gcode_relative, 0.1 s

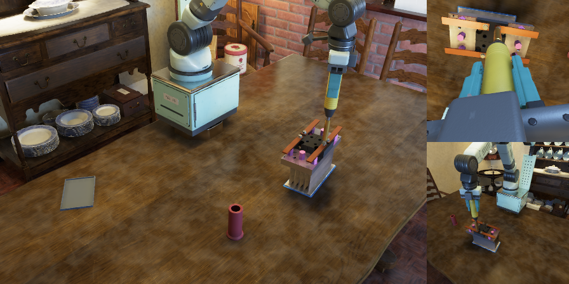R 533 1 342, 0 0 -100, 45 -89 0, 36. Camera 1024 -1010 877, -57 61 -55, 73 68 0

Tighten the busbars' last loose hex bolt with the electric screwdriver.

G91 G1 X-0.2 Y-0.5 Z-0.3 A0.0 B0.0 C0.0 S25.5
